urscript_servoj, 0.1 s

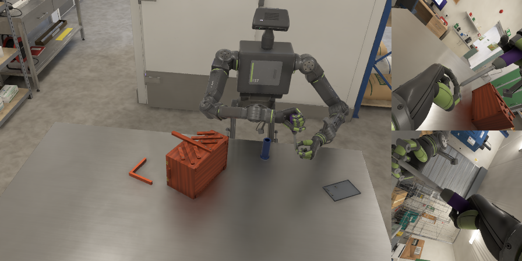R joints 66 14 -53 79 -64 35 48, 589 133 1101, 73 68 -8, -67 73 15, 0, tips 35 63 103, 20 37 69, 6 36 68, -9 33 63, -22 37 55. L joints 15 41 -23 105 90 -24 46, 519 125 924, 14 -99 -9, -98 -15 9, 0, tips 19 -41 105, 20 -54 107, 7 -45 63, -11 -42 56, -22 -42 51. Torso joints 372. Base. Camera 1960 -254 2090, -80 -5 -60, -7 100 1
servoj([1.1520, 0.2412, -0.9260, 1.3732, -1.1118, 0.6091, 0.8432]) # right
rq_move(255) # right
set_thumb([0.035, 0.063, 0.103]) # right
set_index([0.020, 0.037, 0.069]) # right
set_middle([0.006, 0.036, 0.068]) # right
set_ring([-0.009, 0.033, 0.063]) # right
set_little([-0.022, 0.037, 0.055]) # right
servoj([0.2621, 0.7229, -0.4020, 1.8335, 1.5639, -0.4254, 0.8027]) # left
rq_move(255) # left
set_thumb([0.019, -0.041, 0.105]) # left
set_index([0.020, -0.054, 0.107]) # left
set_middle([0.007, -0.045, 0.063]) # left
set_ring([-0.011, -0.042, 0.056]) # left
set_little([-0.022, -0.042, 0.051]) # left
set_torso([0.372])
set_base([0.000, 0.000, 0.0000])

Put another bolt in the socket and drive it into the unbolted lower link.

servoj([1.1537, 0.2406, -0.9299, 1.3725, -1.1137, 0.6074, 0.8480]) # right
set_thumb([0.034, 0.066, 0.101]) # right
set_index([0.021, 0.044, 0.058]) # right
set_middle([0.006, 0.044, 0.059]) # right
set_ring([-0.010, 0.043, 0.052]) # right
servoj([0.2700, 0.7242, -0.4056, 1.8369, 1.5517, -0.4251, 0.8202]) # left
rq_move(254) # left
set_thumb([0.021, -0.051, 0.100]) # left
set_index([0.021, -0.043, 0.099]) # left
set_ring([-0.011, -0.043, 0.056]) # left
set_little([-0.021, -0.042, 0.051]) # left
set_base([0.000, 0.000, -0.0002])
